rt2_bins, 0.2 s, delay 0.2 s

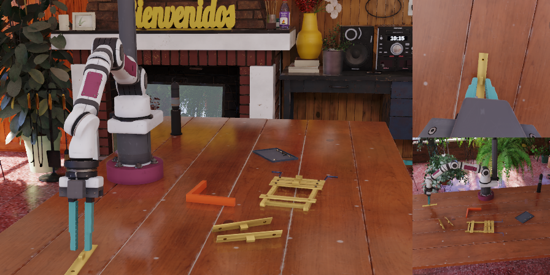R 78 -580 35, 2 -20 -98, -100 -9 0, 18. Camera 556 -1611 514, -20 95 -23, 98 20 -1

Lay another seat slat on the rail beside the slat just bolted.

0 128 128 127 128 128 128 199
